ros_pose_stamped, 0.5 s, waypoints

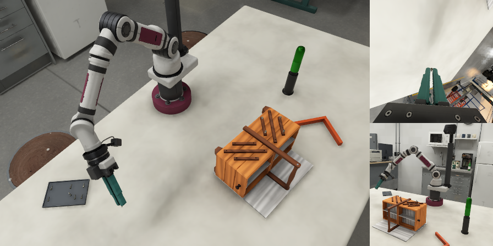R 241 -485 138, 59 -21 -78, 80 27 53, 6. Camera 645 -603 921, -44 45 -78, 77 64 -6
pose: {position: {x: 0.2408, y: -0.4847, z: 0.1376}, orientation: {x: 0.592, y: 0.733, z: 0.109, w: 0.315}}
gripper: {position: 0.0060}

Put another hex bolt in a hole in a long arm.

pose: {position: {x: 0.3769, y: -0.3619, z: 0.1742}, orientation: {x: 0.690, y: 0.628, z: 0.276, w: 0.230}}
gripper: {position: 0.0033}
